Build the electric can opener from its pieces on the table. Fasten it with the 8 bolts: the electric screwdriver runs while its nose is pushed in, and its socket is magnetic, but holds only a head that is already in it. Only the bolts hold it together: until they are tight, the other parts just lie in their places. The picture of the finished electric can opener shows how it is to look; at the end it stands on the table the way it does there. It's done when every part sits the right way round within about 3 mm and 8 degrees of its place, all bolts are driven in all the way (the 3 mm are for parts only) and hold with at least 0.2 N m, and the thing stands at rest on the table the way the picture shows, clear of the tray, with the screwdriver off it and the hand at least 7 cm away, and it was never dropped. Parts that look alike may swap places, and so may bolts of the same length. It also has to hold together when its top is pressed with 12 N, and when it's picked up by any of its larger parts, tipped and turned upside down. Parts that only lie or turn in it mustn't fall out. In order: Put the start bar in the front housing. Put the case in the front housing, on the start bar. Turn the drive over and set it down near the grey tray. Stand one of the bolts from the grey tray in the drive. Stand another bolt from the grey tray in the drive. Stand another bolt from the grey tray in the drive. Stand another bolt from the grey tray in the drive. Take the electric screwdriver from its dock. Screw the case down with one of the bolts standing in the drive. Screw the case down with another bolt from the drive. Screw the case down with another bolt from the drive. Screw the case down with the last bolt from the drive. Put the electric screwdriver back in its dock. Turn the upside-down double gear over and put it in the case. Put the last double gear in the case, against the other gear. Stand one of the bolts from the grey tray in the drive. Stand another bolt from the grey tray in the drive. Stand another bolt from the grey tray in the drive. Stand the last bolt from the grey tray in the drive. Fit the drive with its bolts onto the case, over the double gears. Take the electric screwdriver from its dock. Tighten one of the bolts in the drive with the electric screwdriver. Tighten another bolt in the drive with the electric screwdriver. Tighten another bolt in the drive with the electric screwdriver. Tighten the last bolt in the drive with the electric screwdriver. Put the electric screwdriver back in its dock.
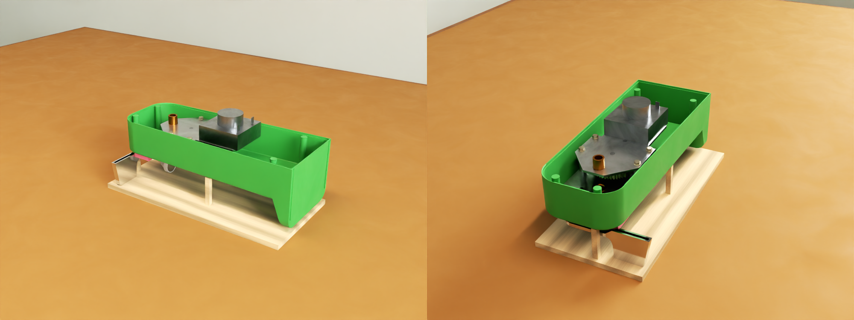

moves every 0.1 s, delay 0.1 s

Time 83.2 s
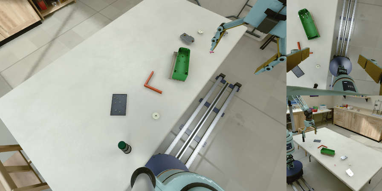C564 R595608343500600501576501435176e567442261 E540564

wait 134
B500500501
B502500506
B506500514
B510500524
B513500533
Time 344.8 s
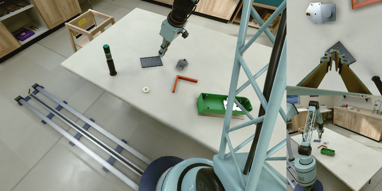C557 R534646427487598516436505423006e548470343 E502557

R526502501487496484500
R534504502483495480500
R539508503482494478500
R541512503482494478500
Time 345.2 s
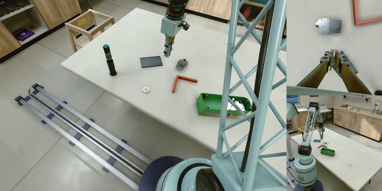C557 R545647428508600497443502418006e545478352 E502557

R533518501486495482500
R523522500492497488500
R513519497497499493500
R506515497499499497500
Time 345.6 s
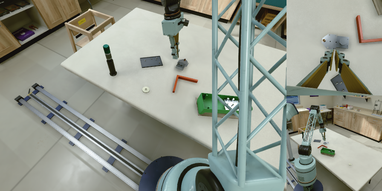C557 R558654429527595482447499415006e543490363 E502557

R502509497
hold
hold
hold
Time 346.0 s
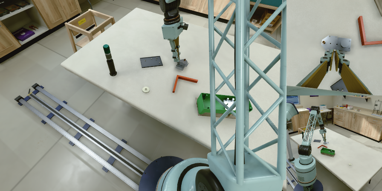C557 R559657428528594482448499415006e542491364 E502557

hold
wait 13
R499501500
R498502501
R498503501
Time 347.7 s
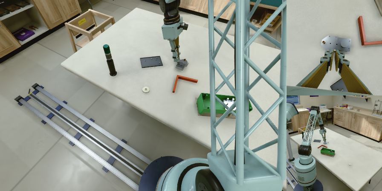C557 R558657428529594482448499415006e542491364 E502557

R499504501
R499504500
R499503500
R500503499
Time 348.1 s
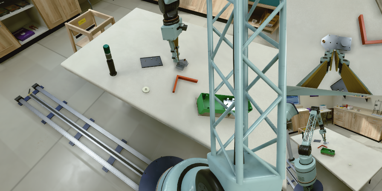C557 R558659428529594482448499415006e542492365 E502557

R502503498
R502503500
R500501502
hold
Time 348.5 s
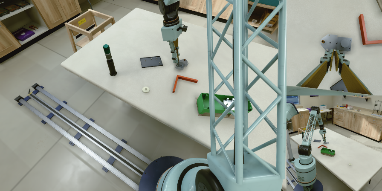C557 R558660428529594482448499415006e542492365 E502557

R500500498
R501500498
R502500501
R500501501
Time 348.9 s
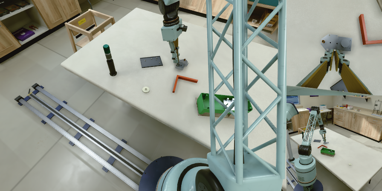C557 R558660428529594482448499415006e542493365 E502557

R498501499
R499501498
R502500499
R503500500
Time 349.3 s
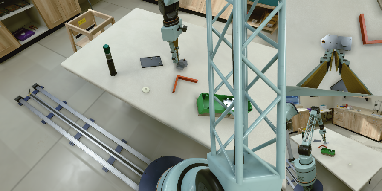C557 R558660428529594482448499415006e542492365 E502557

R501501500
R499501500
hold
hold
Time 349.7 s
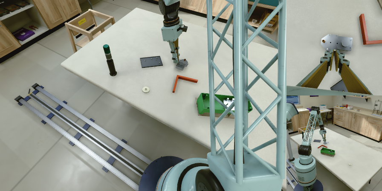C557 R558660428529594482448499415006e542493365 E502557

hold
hold
hold
hold
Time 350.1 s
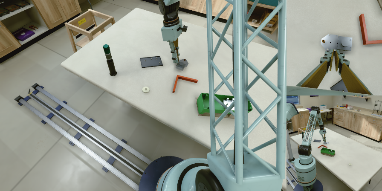C557 R558660428529594482448499415006e542493366 E502557

hold
hold
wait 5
R500500500500500500504
hold
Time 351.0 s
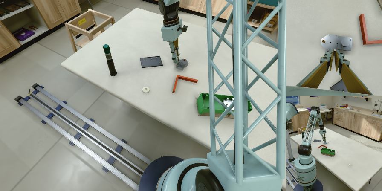C557 R558660428529594482448499415006e542493365 E502557

hold
hold
hold
hold
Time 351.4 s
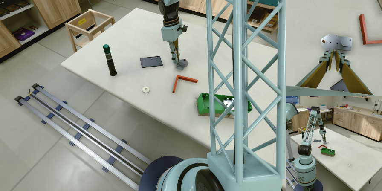C557 R558660428529594482448499415011e542493365 E502557

hold
hold
hold
hold
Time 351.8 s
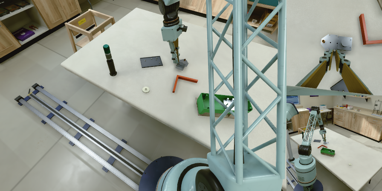C557 R558660428529594482448499415010e542493366 E502557

hold
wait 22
R499496501
R496490503502500500504
R492484504503496501500
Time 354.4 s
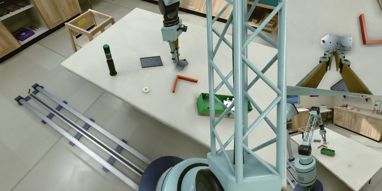C557 R558659428529594482448500415010e542492364 E502557

R489481504504490503500
R486483503505483505500
R483485502507477507497
R481489501507473508500
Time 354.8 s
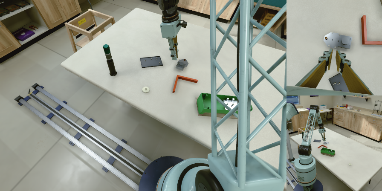C557 R553652430526596493463503407015e540483356 E502557

R481491501508471508500
R481494501508470506500
R482494501508470505500
R482495501509470505500
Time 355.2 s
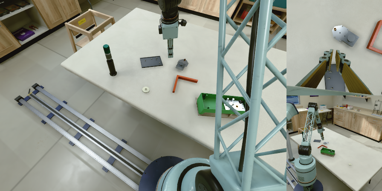C557 R545649431517598513504512401012e540473346 E502557

R482496501509471504500
R482496500510471503500
R482498500510470501500
R484497499511471500500
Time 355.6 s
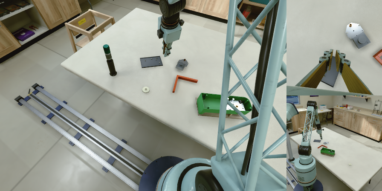C557 R538647431506595530543525413012e542468340 E502557

R483499499512471500500
R484500499511474499500
R486501498510479498500
R486503497509483498500
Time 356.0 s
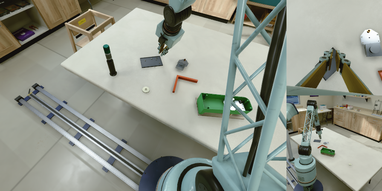C557 R531645432493589544573535441012e543466337 E502557

R487502499510482497500
R484501499512478496500
R482501499514475495500
R480501499516474493500
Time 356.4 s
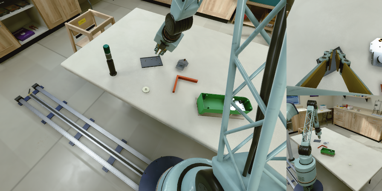C557 R527646431486584553586537464012e543467338 E502557

R480502499517474492500
R479503498517475492500
R479505499517476492500
R477505498518476491500
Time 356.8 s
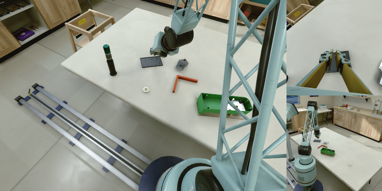C557 R517646431474571565596527510012e542473345 E502557

R478507499519478490500
R480509498518481491500
R484513500514485493500
R489516500509489496500
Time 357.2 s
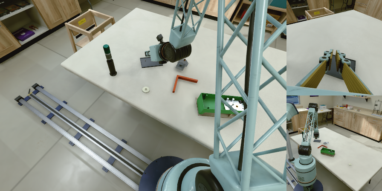C557 R508649430464559572591506541012e540482356 E502557

R494518500504494498500
R497516499
R498512499499499500500
hold
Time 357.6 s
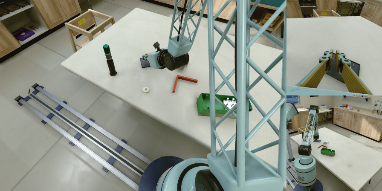C557 R506655430461557572588500548012e539489362 E502557

R500502500
hold
hold
hold
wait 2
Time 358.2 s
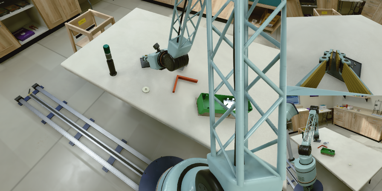C557 R506656430460557572588501548012e540490362 E502557

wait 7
R500504500
R500508500
R500509500
R500505500
hold
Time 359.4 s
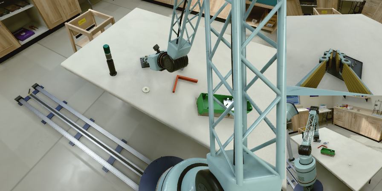C557 R506659430460557572588501548012e539492365 E502557

hold
R500500500500500500495
hold
hold
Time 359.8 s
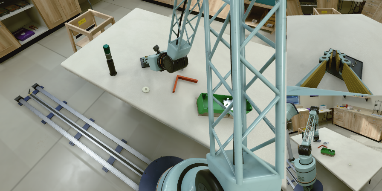C557 R506659430460557572588501548006e539492365 E502557

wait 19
R500499500
R500493500501500500500
R501485500
R505475499500504501500
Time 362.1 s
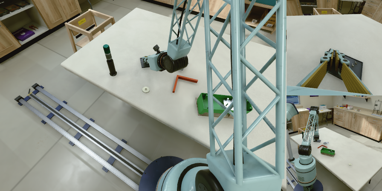C557 R506657430460557572588500548006e540490363 E502557

R511468499498509502500
R520468496493517504500
R529472494489523505500
R533478493487527507500
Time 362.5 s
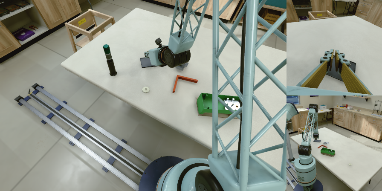C557 R512646429469559574594507533006e539476349 E502557

R534484493486528508500
R532489493487529509500
R531492492487529510500
R529495493488529511500
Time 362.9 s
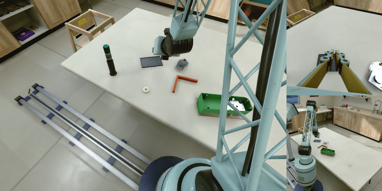C557 R526639426488569571597523494006e540465335 E502557

R529496494488529511500
R527496494489528512500
R526497494489528513500
R527498495489527514500
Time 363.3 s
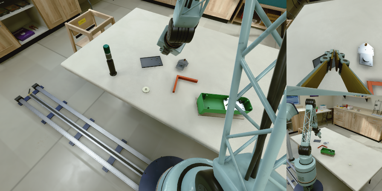C557 R538638423500579561581536454006e543460328 E502557

R528498494489526515500
R534500493487525515500
R538501493486524515500
R538504494486522515500
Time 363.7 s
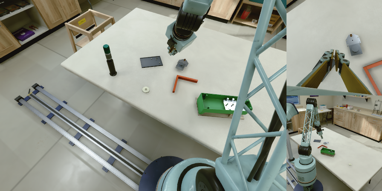C557 R550637421501588547550540423006e552458325 E502557

R537506494486521514500
R535510493487522513500
R532509493488524513500
R528509494489526514500
